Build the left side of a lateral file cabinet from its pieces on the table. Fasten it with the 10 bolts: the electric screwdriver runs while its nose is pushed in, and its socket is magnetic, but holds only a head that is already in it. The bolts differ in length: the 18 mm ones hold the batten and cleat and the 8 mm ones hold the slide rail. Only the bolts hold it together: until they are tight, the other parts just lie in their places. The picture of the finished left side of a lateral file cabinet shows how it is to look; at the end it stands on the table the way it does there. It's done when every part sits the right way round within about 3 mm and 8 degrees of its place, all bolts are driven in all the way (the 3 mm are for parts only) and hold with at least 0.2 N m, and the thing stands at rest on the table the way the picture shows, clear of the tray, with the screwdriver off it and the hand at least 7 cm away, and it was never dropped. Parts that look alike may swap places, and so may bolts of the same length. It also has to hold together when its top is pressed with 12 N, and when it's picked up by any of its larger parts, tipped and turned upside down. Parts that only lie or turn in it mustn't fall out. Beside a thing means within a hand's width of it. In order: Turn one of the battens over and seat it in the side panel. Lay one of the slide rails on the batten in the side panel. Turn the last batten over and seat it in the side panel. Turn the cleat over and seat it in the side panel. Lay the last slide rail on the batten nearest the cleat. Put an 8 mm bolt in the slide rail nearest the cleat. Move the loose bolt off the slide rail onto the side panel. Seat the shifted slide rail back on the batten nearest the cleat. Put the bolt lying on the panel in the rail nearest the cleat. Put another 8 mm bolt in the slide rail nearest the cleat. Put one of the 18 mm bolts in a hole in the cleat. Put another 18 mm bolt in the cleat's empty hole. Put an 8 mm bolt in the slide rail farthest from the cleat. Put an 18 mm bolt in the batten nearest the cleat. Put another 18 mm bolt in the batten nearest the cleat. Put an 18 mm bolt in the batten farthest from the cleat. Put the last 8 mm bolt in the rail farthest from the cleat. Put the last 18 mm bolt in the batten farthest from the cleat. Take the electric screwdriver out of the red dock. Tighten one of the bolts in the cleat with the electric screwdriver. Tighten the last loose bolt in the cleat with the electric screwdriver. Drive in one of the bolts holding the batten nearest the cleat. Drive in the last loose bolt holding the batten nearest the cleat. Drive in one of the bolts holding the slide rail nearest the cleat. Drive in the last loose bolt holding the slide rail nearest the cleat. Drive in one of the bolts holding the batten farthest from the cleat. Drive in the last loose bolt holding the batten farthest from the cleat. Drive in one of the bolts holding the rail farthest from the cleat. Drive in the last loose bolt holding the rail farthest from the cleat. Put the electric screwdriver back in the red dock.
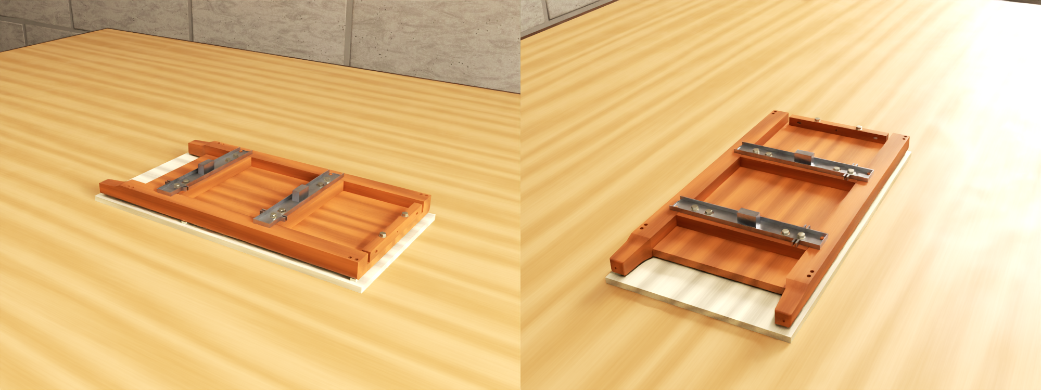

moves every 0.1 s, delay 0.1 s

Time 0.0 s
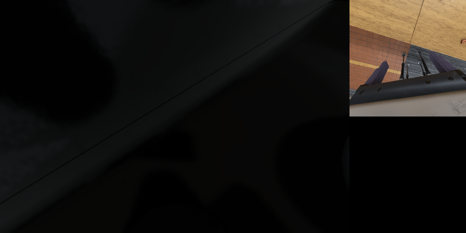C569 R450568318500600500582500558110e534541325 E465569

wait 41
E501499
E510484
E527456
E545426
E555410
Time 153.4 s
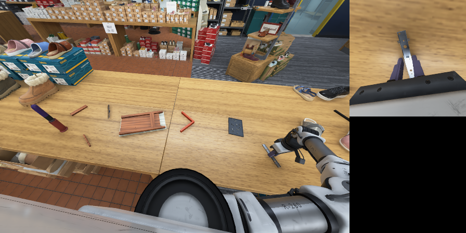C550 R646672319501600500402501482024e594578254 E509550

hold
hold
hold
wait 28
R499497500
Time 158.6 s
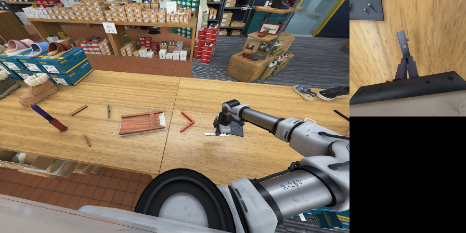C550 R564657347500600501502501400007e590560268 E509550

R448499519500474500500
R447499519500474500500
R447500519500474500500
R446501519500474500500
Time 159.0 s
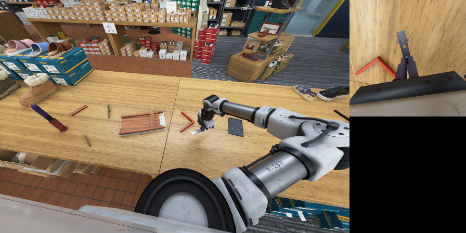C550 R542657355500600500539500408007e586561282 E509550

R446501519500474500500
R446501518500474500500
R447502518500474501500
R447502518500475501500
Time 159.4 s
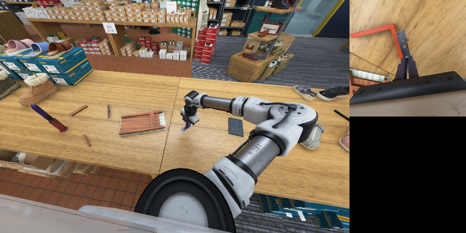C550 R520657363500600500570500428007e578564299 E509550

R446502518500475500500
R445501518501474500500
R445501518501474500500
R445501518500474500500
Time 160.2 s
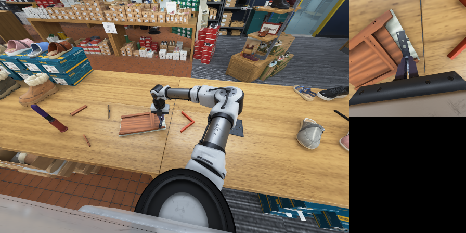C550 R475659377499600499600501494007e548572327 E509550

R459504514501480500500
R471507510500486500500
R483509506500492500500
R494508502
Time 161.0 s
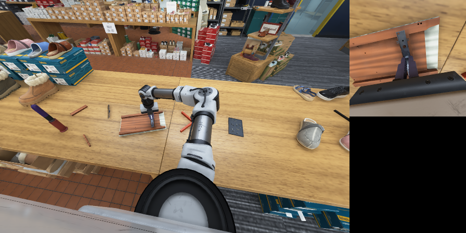C550 R459664383499600500598501521007e532578335 E509550

hold
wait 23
R501501500
hold
R500502499500501500500
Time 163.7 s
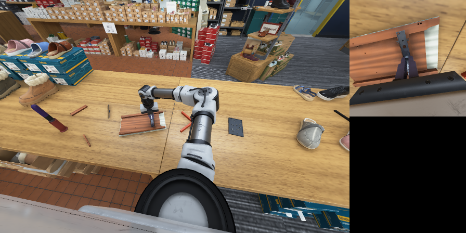C550 R459664383500600500598500521007e531578335 E509550

R500502499
R500503499
hold
R500502500
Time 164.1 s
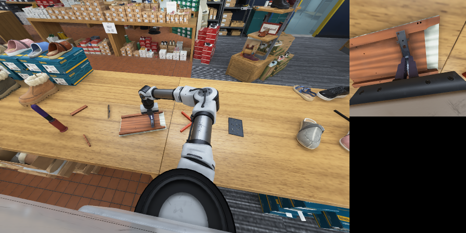C550 R459665382500600500598500520007e531578335 E509550

R500502501
R500503500
hold
hold
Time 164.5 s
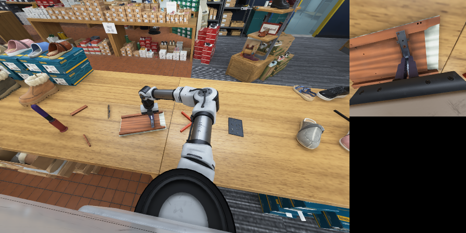C550 R459665383499600500598500520007e531579335 E509550

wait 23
R500501500499499500514
R500501500499499500512
hold
R500501500500500500500
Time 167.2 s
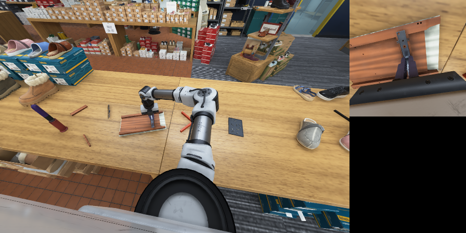C550 R459666383500600500598500521007e531579335 E509550

hold
hold
hold
hold
hold
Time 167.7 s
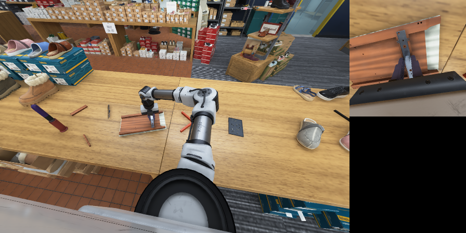C550 R459666383500600500598500521019e531579335 E509550

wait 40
R500498499
R500495499
R500490500
R500486500
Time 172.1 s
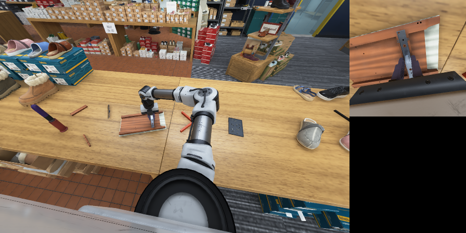C550 R460664382500600500598500521019e531578335 E509550

R500483500
R500482500
R500485501
R500490500
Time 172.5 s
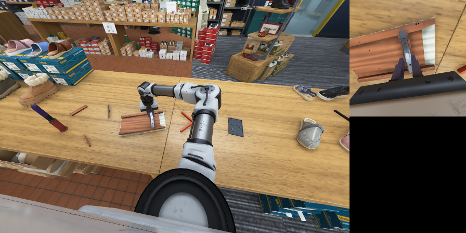C550 R460658383500600500598500521019e532575334 E509550

R500495500
hold
hold
hold
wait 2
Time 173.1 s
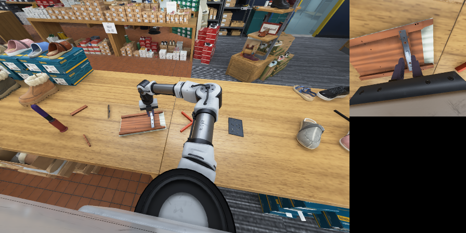C550 R460656383500600500598500521019e533573334 E509550

B500501500
B500503500
B500506500
B500509500
B500512500
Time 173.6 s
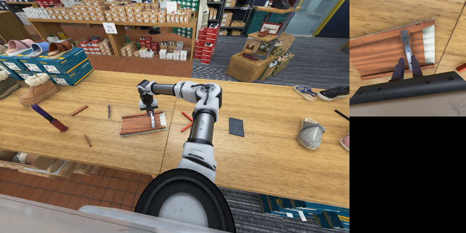C550 R459656383500600500598500521019e532573334 E509550

B500515500
B501518500
B501521500
B501524500
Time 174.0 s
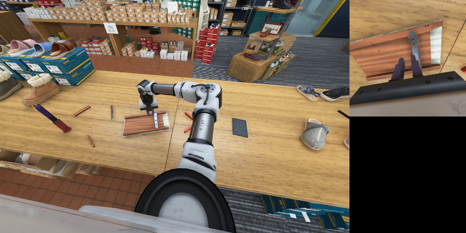C550 R460655383500600500598500520019e533573334 E509550

B500526500
B500529500
B500531500
B501533500
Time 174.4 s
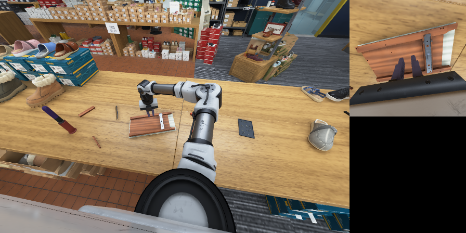C549 R457653383500600500598500521019e530570335 E509550

B501535500
B501538500
B500540500
B500541500
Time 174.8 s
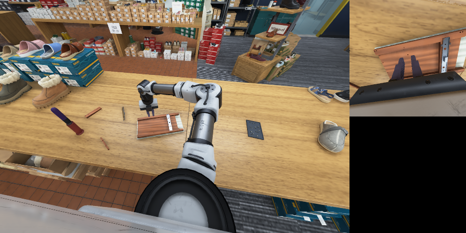C550 R455652381500600500598500521019e530570333 E509550

B501542500
B501544500
B501545500
B501546500
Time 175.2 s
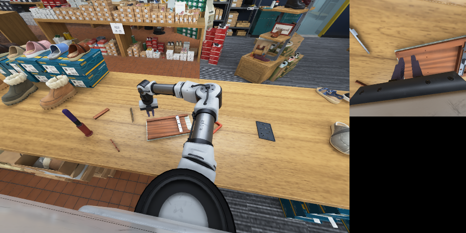C550 R457656384500600500598500521019e532573336 E509550

B501547499
B501548499
B501548500
B501548500
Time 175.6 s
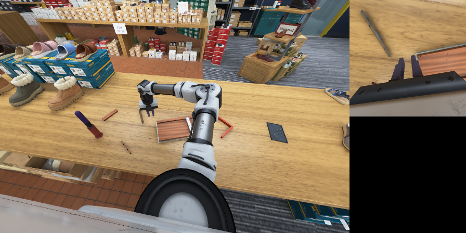C550 R458655387500600500598500521019e531573339 E509550

B501549500
B501549500
B501548500
B500547500
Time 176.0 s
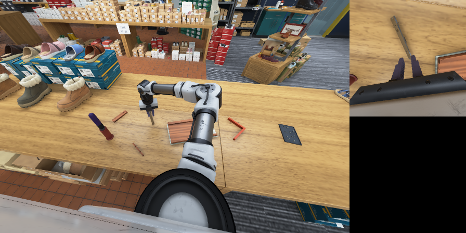C550 R458655383500600500598500520019e533573334 E509550

B500547500
B501546500
B501545500
B501544500
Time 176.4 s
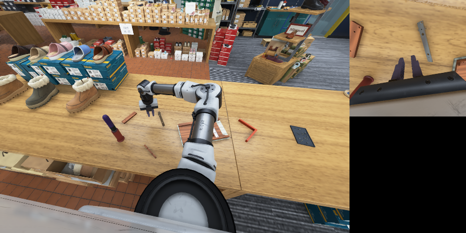C550 R455656382500600500598500521019e531573333 E509550

B501543500
B501541500
B501539500
B500537500
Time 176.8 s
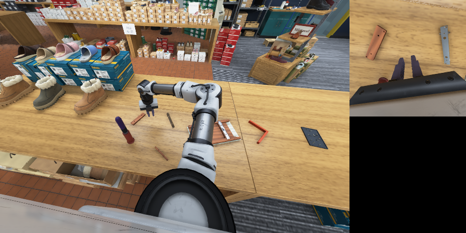C550 R457656383500600500598500519019e531574333 E509550

B500535500
B500533500
B501530500
B501528500
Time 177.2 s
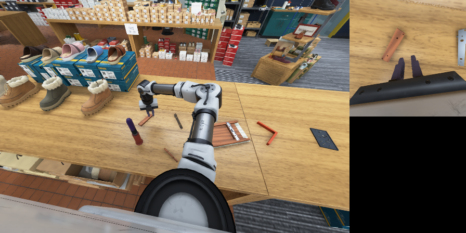C550 R457656382500600500598500520019e531573333 E509550

B501526500
B500523499
B500520500
B500517500
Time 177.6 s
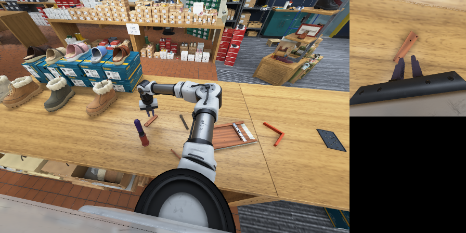C550 R459657380500600500598500520019e533574332 E509550

B501515500
B501512500
B500509500
B500506500
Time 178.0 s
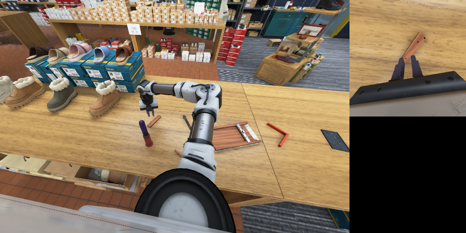C549 R457654384500600500598500521019e531572336 E509550

hold
hold
hold
hold
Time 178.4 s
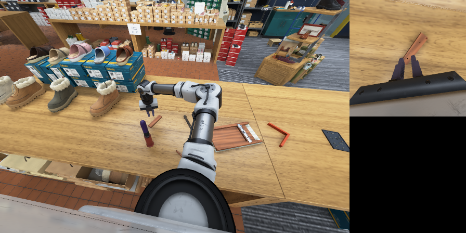C550 R458654384500600500598500521019e531572335 E509550

hold
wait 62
R500500500500500500525
R501501500500503500500
R502502500500506500500
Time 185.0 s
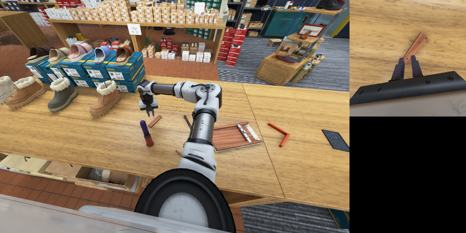C549 R457654384500600500598500520019e530572336 E509550

R503504500500512500500
R503505500500519500500
R505506500500524500500
R506507500500527500500
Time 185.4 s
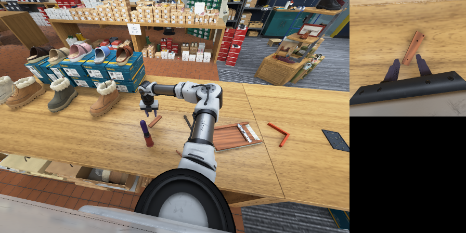C549 R458655384500600500600500504044e531572335 E509550

R506508500500528500500
R505508500500528500500
R505507500500526500500
R504506500500522500500
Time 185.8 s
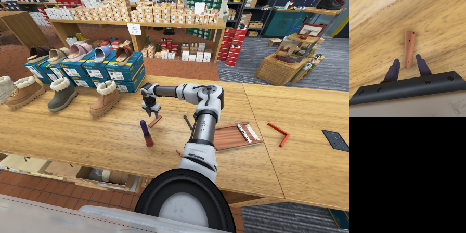C549 R461659384500600500592500461044e532573335 E509550

R503505500500515500500
R502503500500509500500
hold
R500500500500502500500
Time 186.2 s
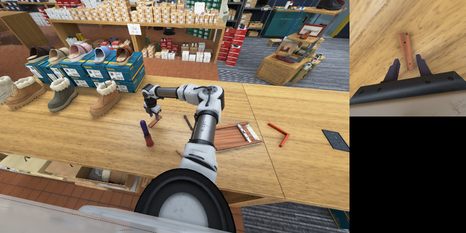C549 R462660384500600500583500444044e533573335 E509550

hold
hold
hold
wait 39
R500501500497500502500
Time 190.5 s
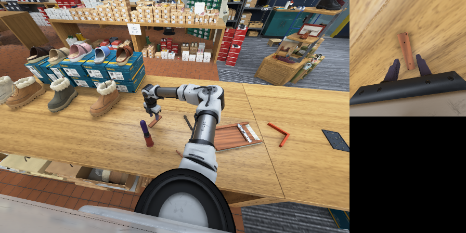C549 R462660384500600500582500443044e533573335 E509550

R500501500492500505500
R500502500486500510500
R499502500481500514500
R500504499478500516500
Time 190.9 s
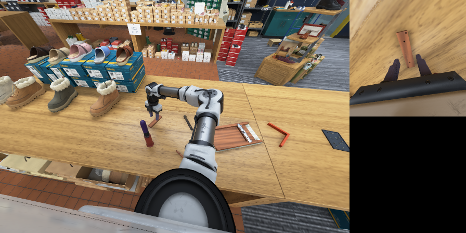C549 R462661384493599490582500443044e533577335 E509550

R499504499476500517500
R499504499476500517500
R498504500477500516500
R499507500482500513500
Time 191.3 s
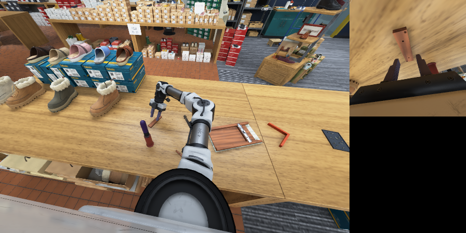C549 R462662384468584455582501443044e529590335 E509550

R500509499487500509500
R501508500493500505500
R500506500
hold
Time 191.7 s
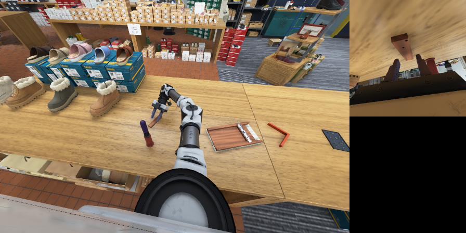C549 R462665384459571442582501443044e517599336 E509550

hold
R500500500500500500500
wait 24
R500501500
R500503500
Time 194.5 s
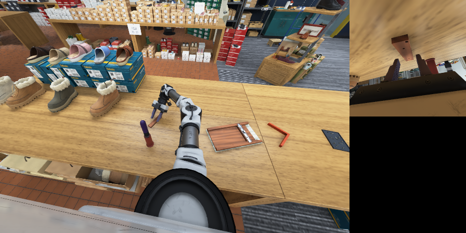C549 R461666383459571443582501443044e517599336 E509550

R500506500
R500508500
R500508500
R500506500
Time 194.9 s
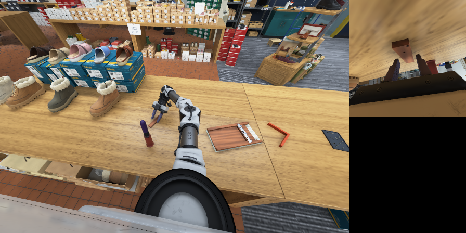C549 R461668383459571442582501443044e516600336 E509550

R501504500
hold
hold
R499500500500500500460
R499500500500500500460
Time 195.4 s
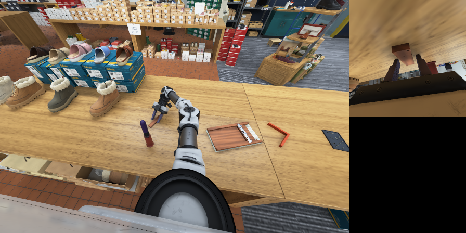C549 R462670383459571442582501443044e515601336 E509550

R500500500500500500460
hold
R500500500500500500470
hold
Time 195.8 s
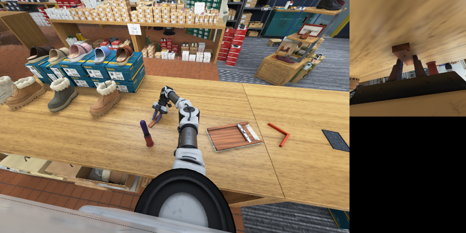C549 R462670383459571443582501443028e515601336 E509550

hold
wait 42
R500498500500500499500
R500496500500500498500
R500492500502501494500
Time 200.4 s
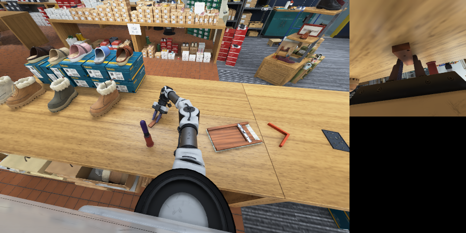C549 R462669383459571442582501443028e515601336 E509550

R500488500504503489500
R500485500507505481500
R499483500509507475500
R499484500511508472500
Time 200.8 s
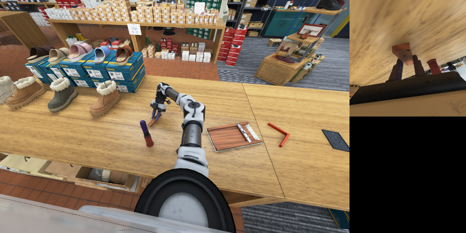C549 R461664383472582450578488438028e520595336 E509550

R499486500512508472500
R499487501513509472500
R499488501514510472500
R500489500516510473500
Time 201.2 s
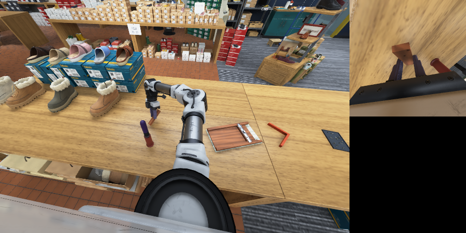C549 R461659384499594465564474428028e519580339 E509550

R500490500517510474500
R500492500518510474500
R500494501519510475500
R500497501520509476500
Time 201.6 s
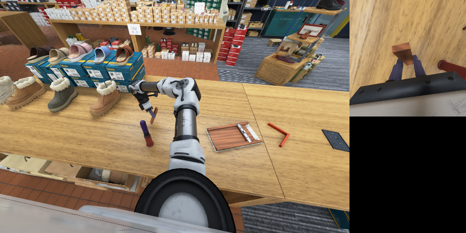C549 R461655384531594486542473413028e510569340 E509550

R501499500521508476500
R501501500520507478500
R500503500518506481500
R500505500514505487500
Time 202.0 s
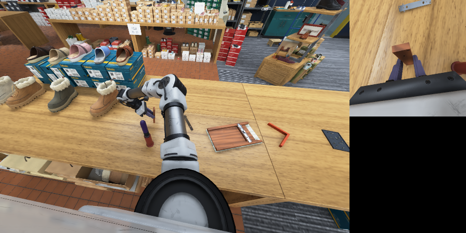C549 R462655384562578508523491403028e496566340 E509550

R500506500509503492500
R501505500
R500504500501500499500
hold
